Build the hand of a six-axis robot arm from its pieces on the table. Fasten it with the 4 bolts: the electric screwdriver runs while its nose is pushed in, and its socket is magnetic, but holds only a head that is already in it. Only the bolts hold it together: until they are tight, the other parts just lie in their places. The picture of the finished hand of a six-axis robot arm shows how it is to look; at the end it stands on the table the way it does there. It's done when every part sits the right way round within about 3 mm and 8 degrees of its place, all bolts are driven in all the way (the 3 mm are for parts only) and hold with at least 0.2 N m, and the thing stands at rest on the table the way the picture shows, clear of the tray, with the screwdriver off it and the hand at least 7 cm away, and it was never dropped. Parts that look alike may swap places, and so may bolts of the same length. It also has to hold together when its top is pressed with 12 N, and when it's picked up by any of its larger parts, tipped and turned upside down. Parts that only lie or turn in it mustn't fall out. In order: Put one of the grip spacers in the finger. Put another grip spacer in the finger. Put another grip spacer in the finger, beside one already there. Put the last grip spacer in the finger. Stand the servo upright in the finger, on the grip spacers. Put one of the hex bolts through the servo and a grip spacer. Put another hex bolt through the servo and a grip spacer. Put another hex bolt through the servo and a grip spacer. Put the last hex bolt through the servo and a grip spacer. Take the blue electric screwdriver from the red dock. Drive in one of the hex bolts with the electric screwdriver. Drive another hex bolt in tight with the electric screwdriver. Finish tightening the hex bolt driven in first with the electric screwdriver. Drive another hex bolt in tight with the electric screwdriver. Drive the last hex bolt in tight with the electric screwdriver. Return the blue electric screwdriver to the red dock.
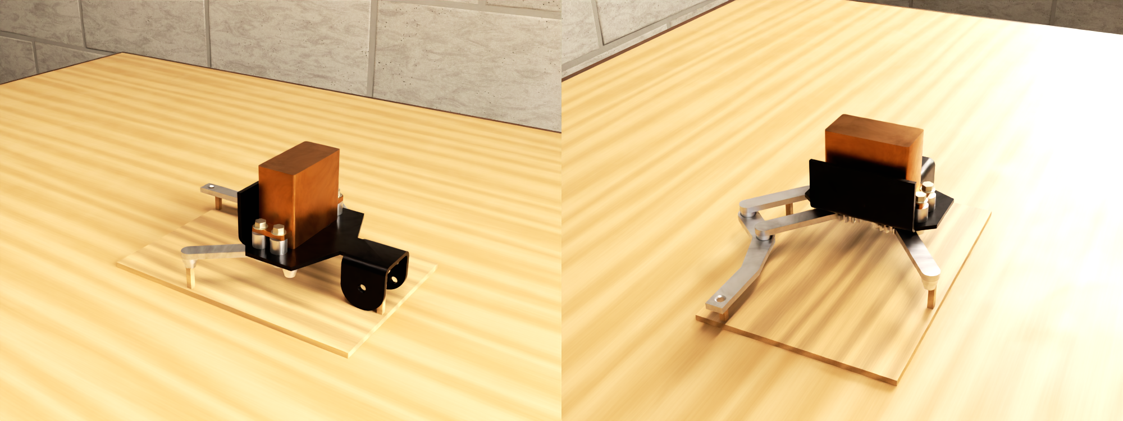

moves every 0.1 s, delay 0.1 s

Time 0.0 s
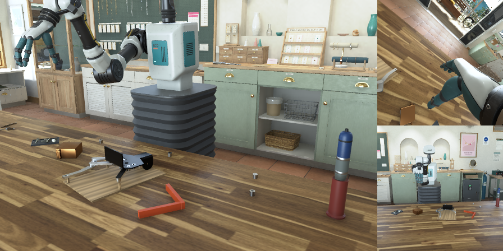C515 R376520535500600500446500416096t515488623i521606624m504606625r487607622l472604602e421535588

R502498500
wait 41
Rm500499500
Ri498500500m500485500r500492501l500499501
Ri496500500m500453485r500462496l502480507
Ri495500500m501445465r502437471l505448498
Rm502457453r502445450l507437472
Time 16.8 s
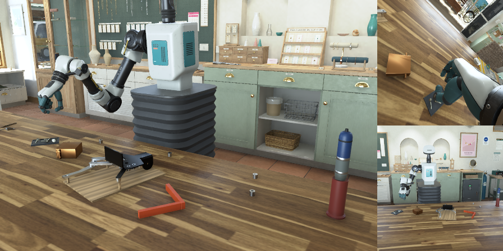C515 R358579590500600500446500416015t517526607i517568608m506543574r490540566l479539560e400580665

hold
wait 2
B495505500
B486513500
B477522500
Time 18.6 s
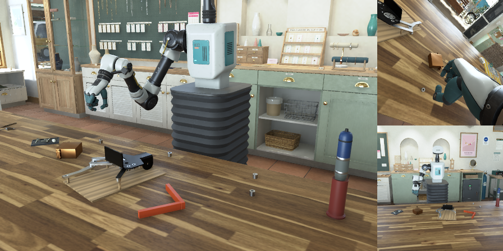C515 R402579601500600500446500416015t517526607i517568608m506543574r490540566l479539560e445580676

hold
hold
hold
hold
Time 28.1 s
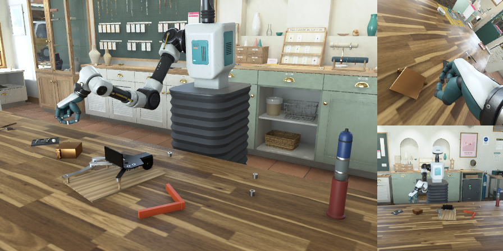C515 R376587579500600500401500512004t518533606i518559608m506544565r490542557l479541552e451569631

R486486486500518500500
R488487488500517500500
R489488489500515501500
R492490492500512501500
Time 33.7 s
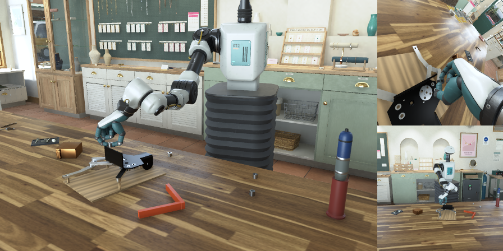C515 R434595521500600500402500519004t518533606i518559608m506544565r490542557l479541552e497556587

R502515501
R501510501
R501508501
R500505501
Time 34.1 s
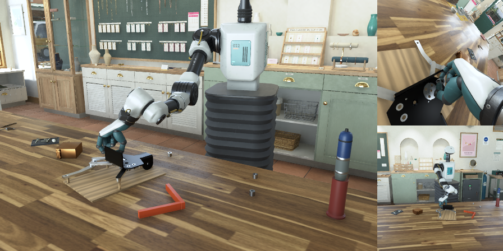C515 R435601521500600500402500519004t518533606i518559608m506544565r490542557l479541552e498557587

hold
hold
hold
R501498501500499500500
hold
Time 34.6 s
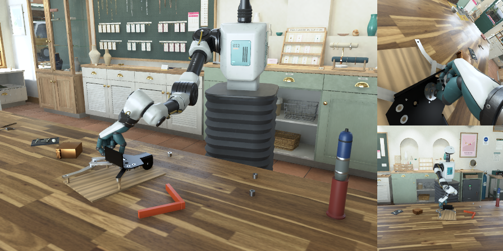C515 R434602521500600500402500519004t518533606i518559608m506544565r490542557l479541552e498557587

hold
hold
hold
Ri501495498
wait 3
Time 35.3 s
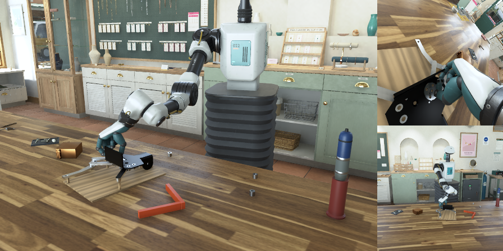C515 R434602521500600500402500518004t518533607i519559608m506544565r490542557l479541552e498557587

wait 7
R500499501
R500500501
R499500501
R500500501
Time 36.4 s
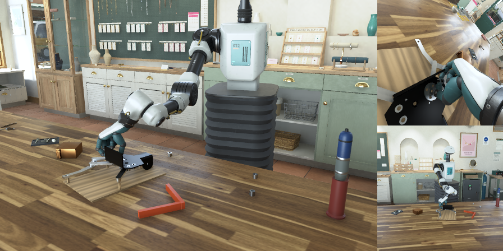C515 R434602521500600500402500518004t518533607i519559608m506544565r490542557l479541552e497557587

R501500501
hold
R501498501
hold
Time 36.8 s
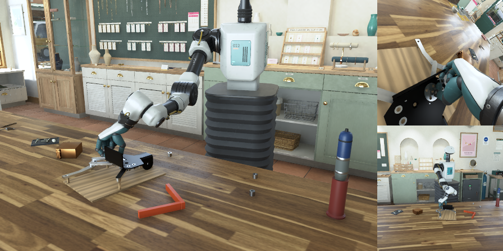C515 R434603521500600500402500518004t518533607i519559608m506544565r490542557l479541552e497557587

hold
hold
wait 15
R502497500
hold
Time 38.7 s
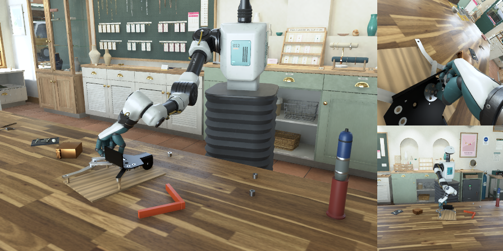C515 R434603521500600500402500518004t518533607i519559608m506544565r490542557l479541552e497557587

R502497501
R501499502
hold
hold
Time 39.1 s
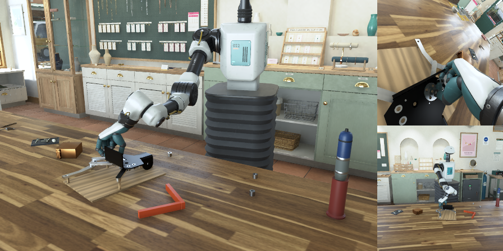C515 R434603521500600500402500518004t518533607i519559608m506544565r490542557l479541552e497557588

hold
hold
Rt501502499
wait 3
Rt500502499i500496498
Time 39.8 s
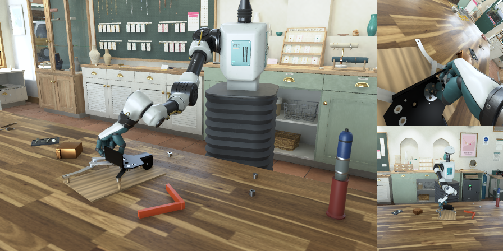C515 R434603521500600500402500518004t519532607i519559608m506544565r490542557l479541552e497557588

Rt500501500i500499500
Rt500499500i500501500
Rt500496501i500503500
Rt500497501
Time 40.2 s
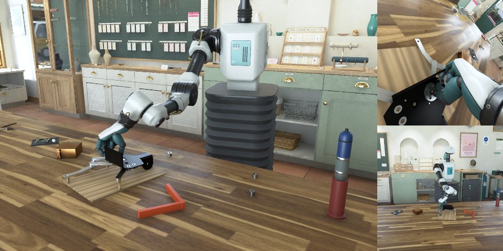C515 R434603521500600500402500518006t519532607i518560608m506544565r490542557l479541552e497557588

Rt500498500
Rt499498499i499505500m500499504r500499504l500499503
Rm500500506r500499505l500499504
Rm500499507r500498506l500499505
